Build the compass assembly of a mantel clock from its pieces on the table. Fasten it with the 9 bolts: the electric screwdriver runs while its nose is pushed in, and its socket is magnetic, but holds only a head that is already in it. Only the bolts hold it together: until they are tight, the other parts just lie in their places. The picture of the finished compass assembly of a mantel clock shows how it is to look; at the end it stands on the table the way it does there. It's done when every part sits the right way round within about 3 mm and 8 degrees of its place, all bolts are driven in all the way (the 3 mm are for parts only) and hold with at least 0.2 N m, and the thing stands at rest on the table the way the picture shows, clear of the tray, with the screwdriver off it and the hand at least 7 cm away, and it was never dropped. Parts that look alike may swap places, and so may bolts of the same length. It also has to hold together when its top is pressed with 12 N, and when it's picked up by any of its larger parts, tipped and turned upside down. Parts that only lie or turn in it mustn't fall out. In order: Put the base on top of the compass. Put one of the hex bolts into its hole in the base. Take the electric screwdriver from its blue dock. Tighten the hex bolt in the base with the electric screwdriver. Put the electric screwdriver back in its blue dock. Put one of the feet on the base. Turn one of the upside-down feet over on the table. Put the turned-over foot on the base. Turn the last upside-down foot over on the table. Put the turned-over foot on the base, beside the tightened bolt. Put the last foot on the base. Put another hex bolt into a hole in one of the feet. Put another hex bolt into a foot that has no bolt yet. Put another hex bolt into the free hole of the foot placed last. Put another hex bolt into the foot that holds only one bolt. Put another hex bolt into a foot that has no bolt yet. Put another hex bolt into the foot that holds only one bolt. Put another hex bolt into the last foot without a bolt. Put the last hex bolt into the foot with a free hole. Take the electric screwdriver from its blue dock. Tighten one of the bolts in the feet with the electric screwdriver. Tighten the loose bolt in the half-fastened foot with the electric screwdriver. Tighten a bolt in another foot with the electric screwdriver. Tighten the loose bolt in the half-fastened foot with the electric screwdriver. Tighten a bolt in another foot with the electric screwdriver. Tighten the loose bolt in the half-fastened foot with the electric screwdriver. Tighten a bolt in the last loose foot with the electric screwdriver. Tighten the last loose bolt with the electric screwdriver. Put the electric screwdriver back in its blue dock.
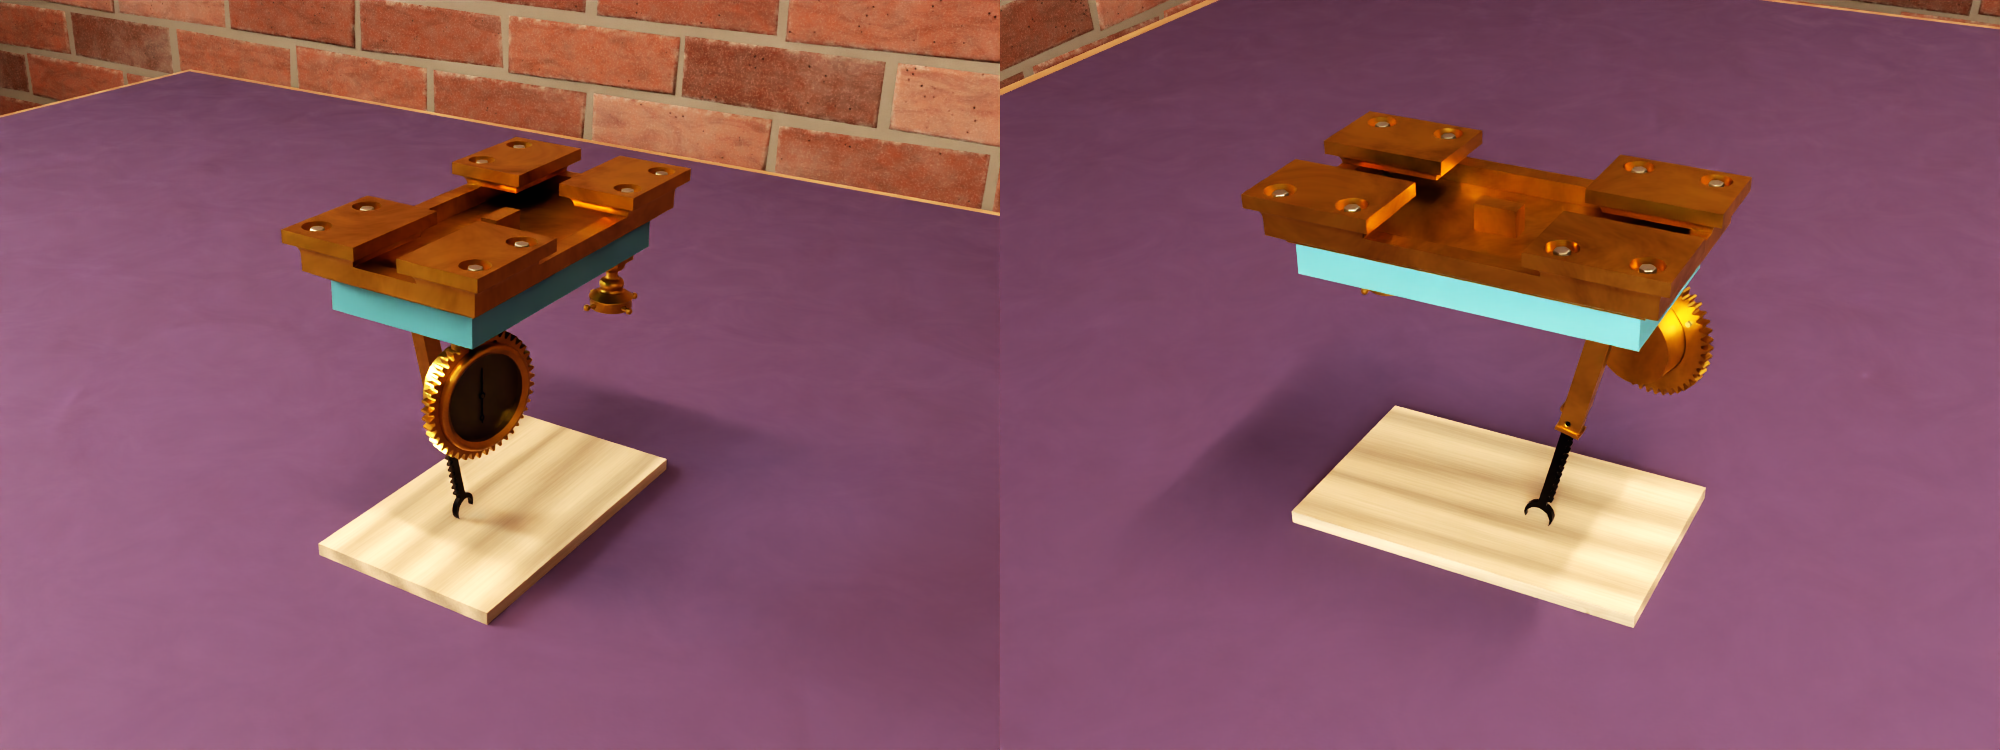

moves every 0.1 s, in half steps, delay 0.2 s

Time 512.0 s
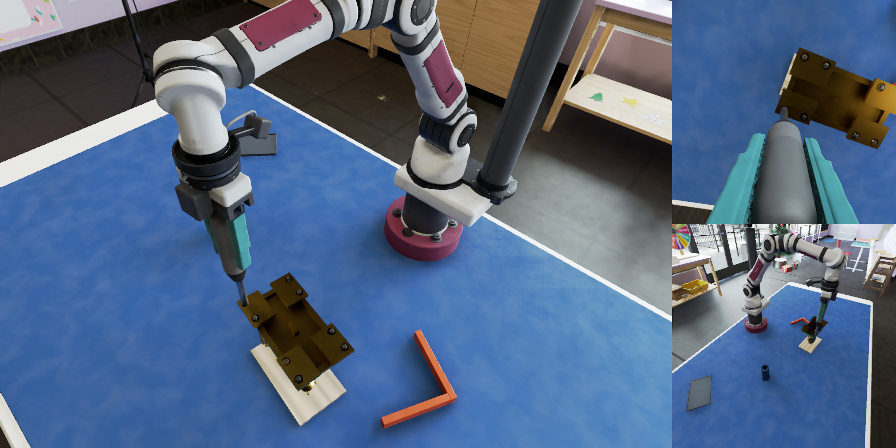C547 R465611339500600498579499439033

R500508500
hold
hold
R500508500
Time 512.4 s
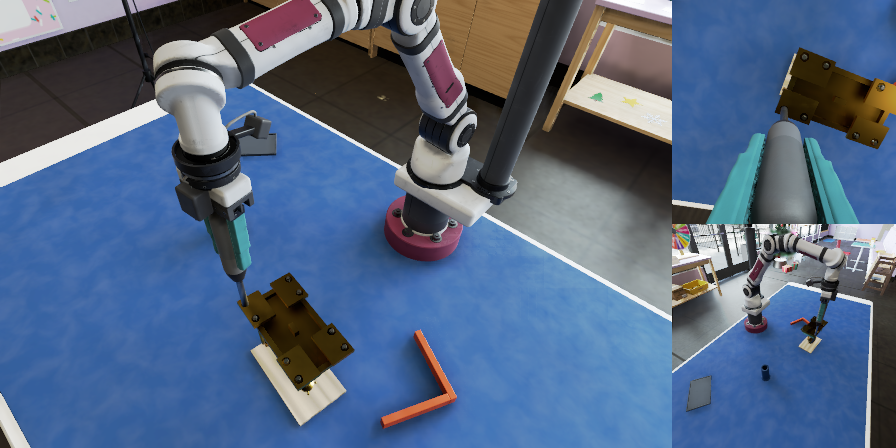C547 R465611339500600498579499439033

hold
R500508500
hold
R500508500
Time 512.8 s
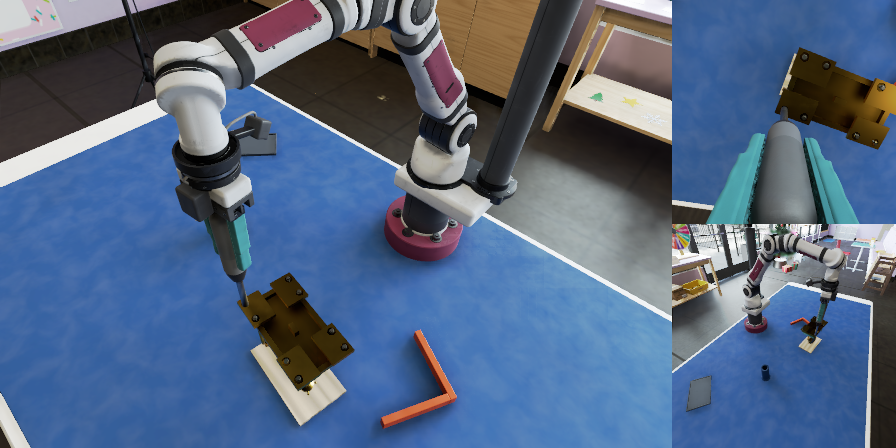C547 R465612339500600498579499439033

hold
R500508500
hold
R500510500
